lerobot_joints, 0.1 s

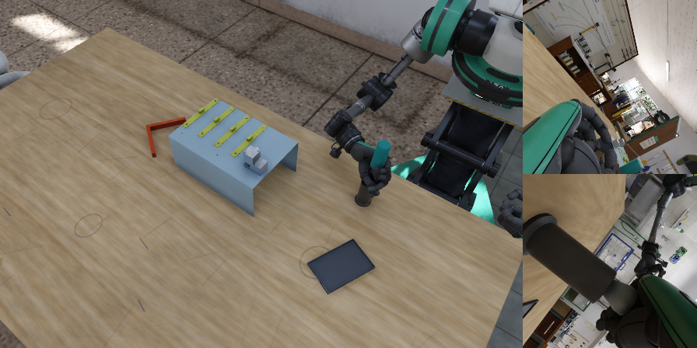R joints 34 21 -3 97 91 -68 -150, 626 -121 125, 87 49 -10, -50 86 -12, 0, tips 15 54 119, 22 42 123, 4 35 117, -9 39 72, -22 37 69. L joints 30 42 -10 104 129 -40 26, 558 134 244, -11 -97 22, -99 11 0, 2, tips 17 -35 106, 19 -59 107, 6 -44 74, -10 -40 66, -21 -39 60. Torso joints 156. Base. Camera 1310 37 1013, -49 -38 -78, -60 80 -1
{"right_j1.pos": 34.2, "right_j2.pos": 20.8, "right_j3.pos": -3.2, "right_j4.pos": 96.7, "right_j5.pos": 91.1, "right_j6.pos": -68.0, "right_j7.pos": -150.4, "right_grip.pos": 0, "right_thumb_x.pos": 15.0, "right_thumb_y.pos": 53.9, "right_thumb_z.pos": 118.7, "right_index_x.pos": 22.3, "right_index_y.pos": 42.2, "right_index_z.pos": 122.6, "right_middle_x.pos": 4.5, "right_middle_y.pos": 34.6, "right_middle_z.pos": 116.8, "right_ring_x.pos": -9.4, "right_ring_y.pos": 39.0, "right_ring_z.pos": 71.6, "right_little_x.pos": -21.6, "right_little_y.pos": 37.5, "right_little_z.pos": 69.1, "left_j1.pos": 29.9, "left_j2.pos": 41.7, "left_j3.pos": -10.5, "left_j4.pos": 104.4, "left_j5.pos": 128.7, "left_j6.pos": -40.1, "left_j7.pos": 25.6, "left_grip.pos": 2, "left_thumb_x.pos": 17.2, "left_thumb_y.pos": -34.8, "left_thumb_z.pos": 106.0, "left_index_x.pos": 18.5, "left_index_y.pos": -59.1, "left_index_z.pos": 107.5, "left_middle_x.pos": 6.4, "left_middle_y.pos": -43.8, "left_middle_z.pos": 74.2, "left_ring_x.pos": -9.6, "left_ring_y.pos": -40.1, "left_ring_z.pos": 65.8, "left_little_x.pos": -21.1, "left_little_y.pos": -39.0, "left_little_z.pos": 59.5, "t1.pos": 156.2, "forward.pos": 0.0, "left.pos": 0.0, "turn_left.pos": 0.0}

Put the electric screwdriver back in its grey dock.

{"right_j1.pos": 34.0, "right_j2.pos": 20.9, "right_j3.pos": -3.3, "right_j4.pos": 96.4, "right_j5.pos": 91.0, "right_j6.pos": -68.0, "right_j7.pos": -150.4, "right_grip.pos": 0, "right_thumb_x.pos": 24.0, "right_thumb_y.pos": 72.9, "right_thumb_z.pos": 106.8, "right_index_x.pos": 14.9, "right_index_y.pos": 25.1, "right_index_z.pos": 111.9, "right_middle_x.pos": 3.9, "right_middle_y.pos": 31.6, "right_middle_z.pos": 114.3, "right_ring_x.pos": -9.6, "right_ring_y.pos": 40.2, "right_ring_z.pos": 65.6, "right_little_x.pos": -20.5, "right_little_y.pos": 39.2, "right_little_z.pos": 59.7, "left_j1.pos": 29.9, "left_j2.pos": 41.7, "left_j3.pos": -10.5, "left_j4.pos": 104.5, "left_j5.pos": 128.7, "left_j6.pos": -40.1, "left_j7.pos": 25.7, "left_grip.pos": 2, "left_thumb_x.pos": 17.2, "left_thumb_y.pos": -34.6, "left_thumb_z.pos": 106.0, "left_index_x.pos": 17.6, "left_index_y.pos": -59.0, "left_index_z.pos": 107.4, "left_middle_x.pos": 6.3, "left_middle_y.pos": -43.8, "left_middle_z.pos": 74.3, "left_ring_x.pos": -9.7, "left_ring_y.pos": -40.0, "left_ring_z.pos": 65.7, "left_little_x.pos": -20.7, "left_little_y.pos": -38.9, "left_little_z.pos": 59.2, "t1.pos": 156.3, "forward.pos": 0.0, "left.pos": 0.0, "turn_left.pos": 0.0}
